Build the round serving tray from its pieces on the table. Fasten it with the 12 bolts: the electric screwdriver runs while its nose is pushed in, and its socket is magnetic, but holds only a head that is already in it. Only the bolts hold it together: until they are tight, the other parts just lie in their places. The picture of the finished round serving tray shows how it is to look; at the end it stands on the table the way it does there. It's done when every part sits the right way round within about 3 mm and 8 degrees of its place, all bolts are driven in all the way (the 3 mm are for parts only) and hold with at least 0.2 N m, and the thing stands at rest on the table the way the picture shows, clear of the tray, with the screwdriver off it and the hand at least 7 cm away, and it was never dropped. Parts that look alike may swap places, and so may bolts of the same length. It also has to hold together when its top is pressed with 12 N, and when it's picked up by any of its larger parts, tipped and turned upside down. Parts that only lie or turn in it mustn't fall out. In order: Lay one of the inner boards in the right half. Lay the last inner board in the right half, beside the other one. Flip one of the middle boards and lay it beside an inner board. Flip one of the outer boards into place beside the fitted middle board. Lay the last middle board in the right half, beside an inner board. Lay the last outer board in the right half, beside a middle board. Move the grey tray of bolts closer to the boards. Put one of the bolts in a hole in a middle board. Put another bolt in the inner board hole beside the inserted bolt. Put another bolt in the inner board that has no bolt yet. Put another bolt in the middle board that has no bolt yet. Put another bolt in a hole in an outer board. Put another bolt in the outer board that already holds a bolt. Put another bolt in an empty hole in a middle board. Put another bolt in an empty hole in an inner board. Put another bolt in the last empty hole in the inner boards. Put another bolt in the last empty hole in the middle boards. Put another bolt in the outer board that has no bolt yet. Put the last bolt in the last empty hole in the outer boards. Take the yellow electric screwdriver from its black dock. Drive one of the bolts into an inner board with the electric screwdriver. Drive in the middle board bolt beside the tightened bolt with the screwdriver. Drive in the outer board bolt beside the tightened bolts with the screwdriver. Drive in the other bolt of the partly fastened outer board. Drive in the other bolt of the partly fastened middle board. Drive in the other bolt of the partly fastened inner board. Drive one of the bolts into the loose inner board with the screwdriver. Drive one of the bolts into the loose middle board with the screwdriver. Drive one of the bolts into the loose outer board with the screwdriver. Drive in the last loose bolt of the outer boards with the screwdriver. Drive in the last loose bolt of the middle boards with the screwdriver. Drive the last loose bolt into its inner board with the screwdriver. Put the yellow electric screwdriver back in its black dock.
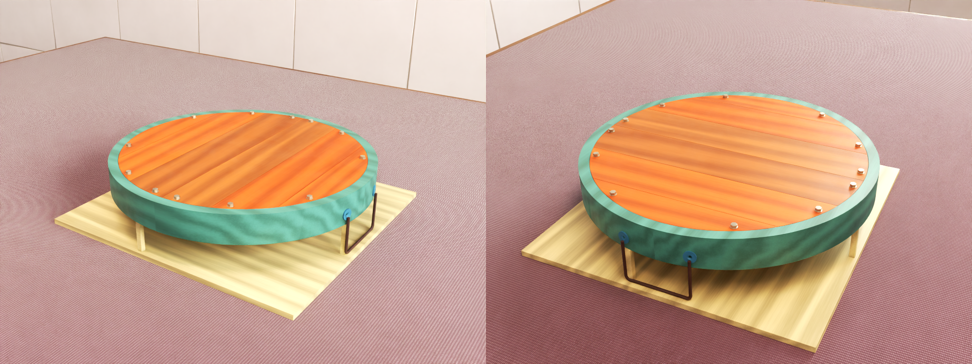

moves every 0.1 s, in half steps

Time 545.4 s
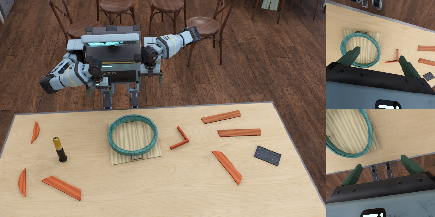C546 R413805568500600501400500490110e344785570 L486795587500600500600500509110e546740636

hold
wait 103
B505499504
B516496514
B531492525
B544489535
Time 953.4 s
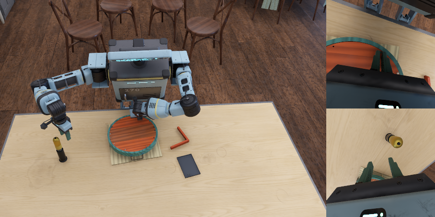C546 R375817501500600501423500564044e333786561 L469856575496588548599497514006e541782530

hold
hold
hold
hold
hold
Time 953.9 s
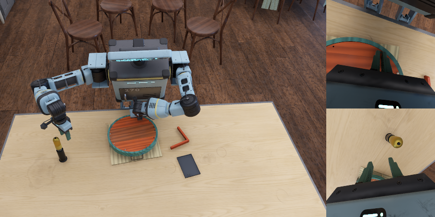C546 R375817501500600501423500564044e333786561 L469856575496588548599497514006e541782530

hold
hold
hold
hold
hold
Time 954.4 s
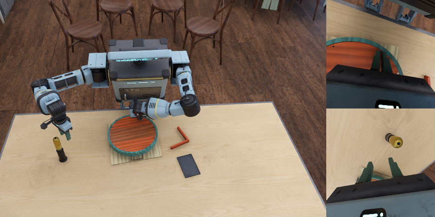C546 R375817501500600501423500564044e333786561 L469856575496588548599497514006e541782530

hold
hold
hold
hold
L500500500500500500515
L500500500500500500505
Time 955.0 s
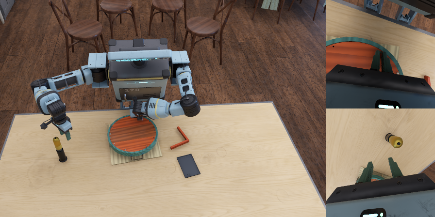C546 R375817501500600501423500564044e333786561 L469856575496588548599497514014e541782530

hold
hold
L501494498500502500500
L505478495500506500500
L509468489498514499500
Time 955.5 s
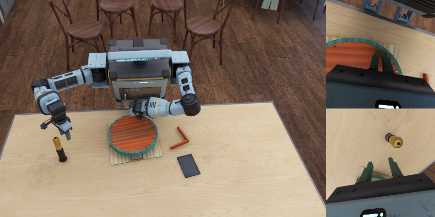C546 R375817501500600501423500564044e333786561 L469853574498588548599497511011e542781530

L517472480497526497500
L525480470496534495500
L532486460496536495500e499482502
L540488451498536494500
L546490443501536496500
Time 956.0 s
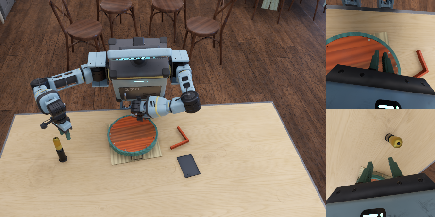C546 R375817501500600501423500564044e333784561 L478848563516589544598493479011e542776531

L551494440501536496500
L554492433500536494500
L556494428502536491500
L562496424504536493500e513490502
Re499504498 L565498421504536493500
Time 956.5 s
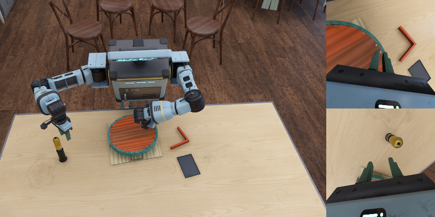C546 R375818501500600501423500564044e333786561 L494847544534586538584490447011e547775532

L566500417504536493500
L567498414506534492500
L570504418508534491500e509500502
L568504416508532491500e497480503
L569502416507532490500e492478502
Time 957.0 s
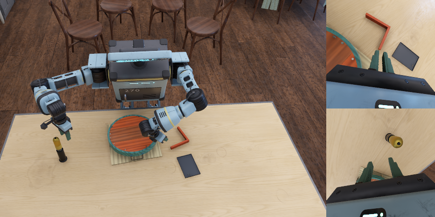C546 R375816501500600501423500564044e333785561 L513846521551580531563490423011e550773532

L569502414508532491500
L569510414510532491500
L566510412509530489500e489510497
L568516416511530488500
L566520419511532488500
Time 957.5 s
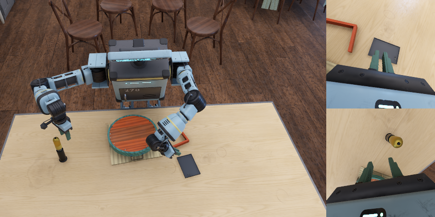C546 R375817501500600501423500564044e333785561 L532849498566572523538495408011e547775532

L566528419513532488500
L558536425512526490500
L545548439507518494500
L532556460503510495500
L516560477
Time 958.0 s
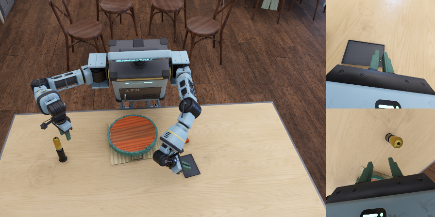C546 R375817501500600501423500564044e333785561 L545861482574565518522501402011e542788530

L507558488498502501500
L502548493
L501538496
L499530498
L498520501
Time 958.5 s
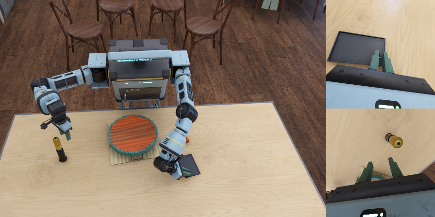C546 R375817501500600501423500564044e333785561 L545872481573566517521501402011e538798530

L499508502
L499502504
L499500504
L497502505
hold
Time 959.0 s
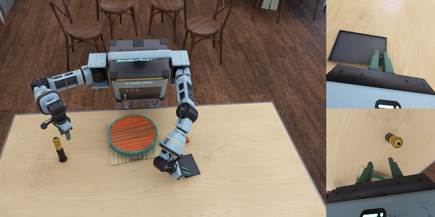C546 R375817501500600501423500564044e333785561 L545873482573566516521500402011e539798530

L498504501
L500506500
L500506500e490500503
Re500502500
hold
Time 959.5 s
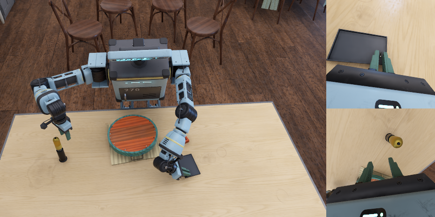C546 R375817501500600501423500564044e333784561 L545873482573566516521500402011e537798531

hold
hold
hold
hold
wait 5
L500502500500500500489
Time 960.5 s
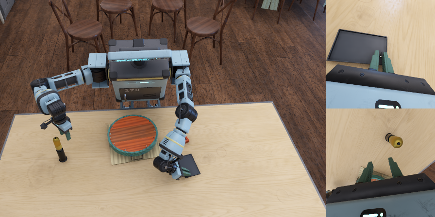C546 R375817501500600501423500564044e333785561 L545873482573566516521500402009e538798530

hold
hold
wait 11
L500482500
L501454502
L493430506503502510500
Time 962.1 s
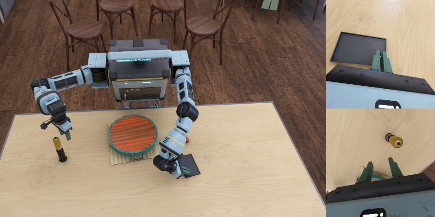C546 R375817501500600501423500564044e333785561 L545869482573566516521500402006e540794530

L480424516509502523500e543428504
L465434529513504530500
L451450539514506534500
L438464551512506534500
L427468558510506537500
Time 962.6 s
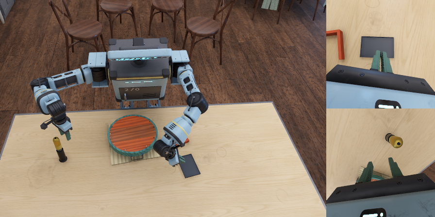C546 R375817501500600501423500564044e333784561 L534852491554582519514514402006e552779532

L421476566510506535500e530478510
Re501508498 L417480567509506533500
L414486570509506533500
L417492572507506533500e516500506
L417494572507508531500
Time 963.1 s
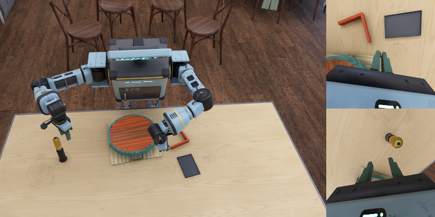C546 R375817501500600501423500564044e333784561 L511847509528593523501524403006e559775535

L415498572504508530500
L415500572504506528500
L415496568504506528500e495508495
L415496568504508528500
L416494570502508529500
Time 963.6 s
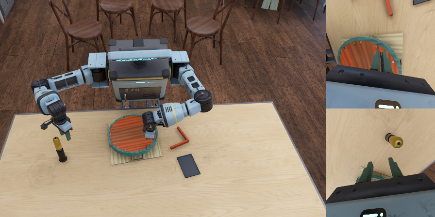C546 R375817501500600501423500564044e333786561 L488847528505597525487526404006e559778534

L413492568500506529500
L412500571500506529500e474516491
Re499494502 L412500569500508529500
L412502569498508530500
L413504568498508530500
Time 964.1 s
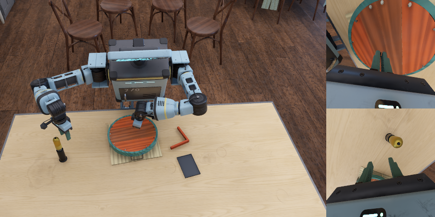C546 R375817501500600501423500564044e333785561 L464846547480595524474519405006e551782532

L415506568498508530500
L421506564496506530500
L429508558494506531500
L445510547496506528500
L456512535496506524500
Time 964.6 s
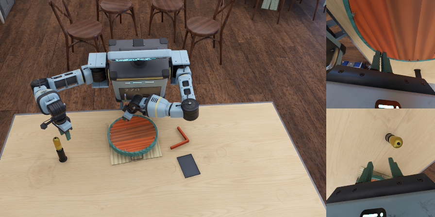C546 R375817501500600501423500564044e333785561 L444847564457587523464507407006e542791530

L466518526496504516500
L474524518498500507500
L486526510e484514501
L497524505
L501516502
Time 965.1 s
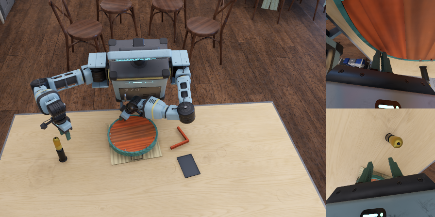C546 R375817501500600501423500564044e333785561 L439853568451584522463503407006e537797530

hold
hold
hold
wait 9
L499502498
L498504501
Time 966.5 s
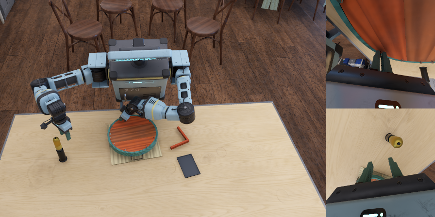C546 R375817501500600501423500564044e333785561 L439854568451584522463503407006e537798530

L500504500
hold
L503500497
L506500498
hold
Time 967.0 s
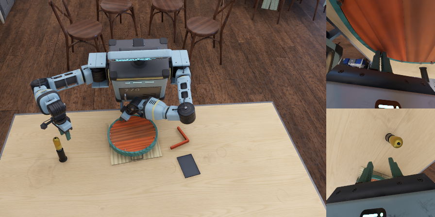C546 R375817501500600501423500564044e333785561 L439855568451584522463503407006e538798531

L503500503
L501500504
L499500502
L497500503
L496500501
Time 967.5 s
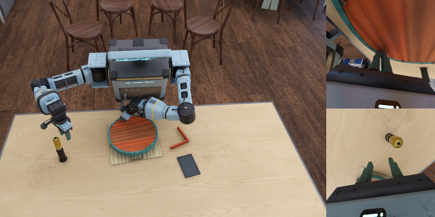C546 R375817501500600501423500564044e333785561 L439855569451584522463503407006e538798531

L496500499
L499500496
hold
L503500497
L504502499
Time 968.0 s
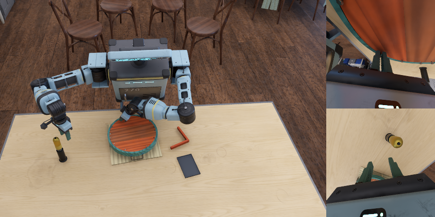C546 R375817501500600501423500564044e333785561 L439855568451584522463503407006e538798531

L502502501
hold
L501504502
hold
hold
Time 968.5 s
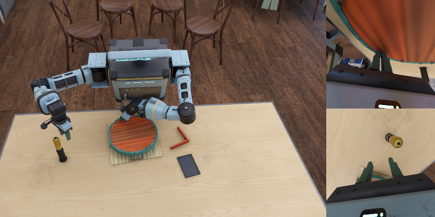C546 R375817501500600501423500564044e333785561 L439855568451584522463503407006e538798531

hold
hold
hold
hold
hold
